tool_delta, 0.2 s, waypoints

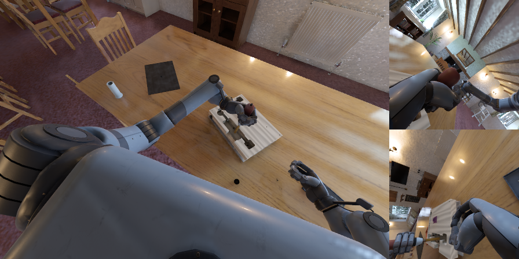R 378 528 122, -75 -1 67, 55 57 62, 0, tips 18 39 107, 24 50 109, 6 43 72, -13 41 64. L 208 434 239, 7 -3 -100, -100 2 -7, 0, tips 38 -58 105, 24 -36 71, 6 -35 71, -12 -31 66. Base. Head 21 62. Camera 648, 0 88 47, 100 0 0

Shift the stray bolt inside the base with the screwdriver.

R500500500501500500500t500500500i500500500m500500499r500500500 L498500498500499500500t499494497i501492484m501493486r499490489 B500500501
